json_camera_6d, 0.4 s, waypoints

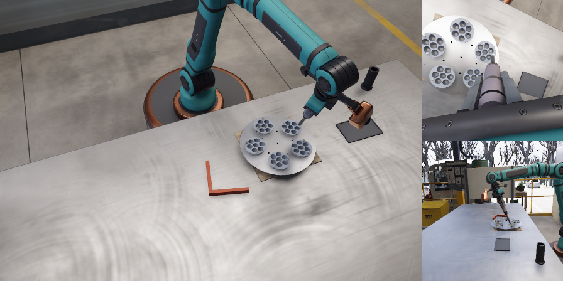R 325 -105 1162, -2 28 96, 61 -76 24, 32. Base. Camera 1046, 0 -63 -78
{"arm": {"position": [0.325, -0.105, 1.162], "rotation": [-0.793, -0.589, 0.155, 0.609, -0.756, 0.240], "gripper": 0.032}, "base": [0.000, 0.000, 0.000]}

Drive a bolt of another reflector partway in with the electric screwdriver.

{"arm": {"position": [0.326, -0.117, 1.140], "rotation": [-0.801, -0.524, 0.289, 0.598, -0.698, 0.394], "gripper": 0.001}, "base": [0.000, 0.000, 0.000]}
